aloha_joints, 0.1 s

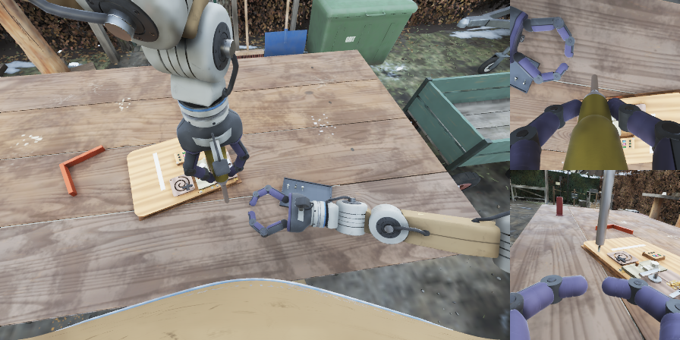R joints 36 38 -88 100 2 19 123, 297 15 96, 13 99 -10, 99 -13 7, 12, tips 0 -15 130, 0 14 131. L joints 123 2 -102 109 -69 28 128, 304 63 243, -2 1 -100, -34 94 2, 21, tips 0 19 146, 0 -19 146. Torso joints 490. Base. Head 0 57. Camera 91 -2 585, 54 0 -84, 0 -100 0
[2.155, 0.043, -1.785, 1.899, -1.206, 0.483, 2.225, 0.17, 0.000, 0.019, 0.146, 0.000, -0.019, 0.146, 0.635, 0.669, -1.544, 1.742, 0.033, 0.333, 2.141, 0.09, 0.000, -0.015, 0.130, 0.000, 0.014, 0.131, 0.490, 0.000, 0.000, 0.000, -0.001, 0.994]

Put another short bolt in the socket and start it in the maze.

[2.153, 0.130, -1.867, 1.901, -1.189, 0.468, 1.971, 0.05, 0.000, -0.011, 0.130, 0.000, 0.025, 0.118, 0.802, 0.744, -1.590, 1.797, -0.138, 0.281, 2.095, 0.10, 0.000, -0.015, 0.130, 0.000, 0.015, 0.130, 0.490, 0.000, 0.000, 0.000, -0.002, 0.994]
